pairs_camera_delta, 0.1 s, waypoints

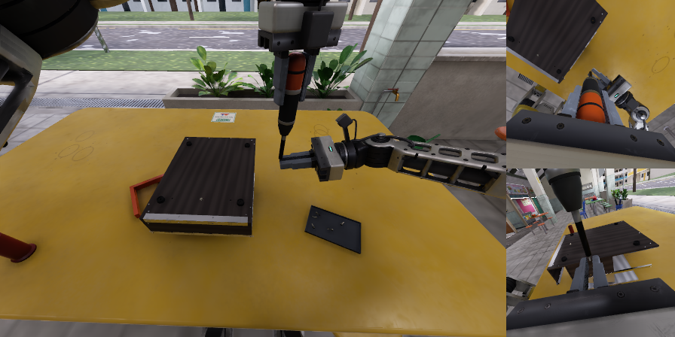R 78 -16 422, -98 11 18, 5 -70 71, 10. L 67 -133 306, 0 70 71, 92 -27 27, 34. Base. Head 0 45. Camera 480, 0 -71 -71

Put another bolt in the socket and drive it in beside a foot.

R: position x=+11 y=+1 z=-2 grip=+1 | L: position x=+0 y=-1 z=-2 rotation rx=+0.0 ry=-0.6 rz=-0.7 grip=-10 | base forward=+0 left=+0 turn_left=+0.0 | head pan=+0.2 tilt=+0.0
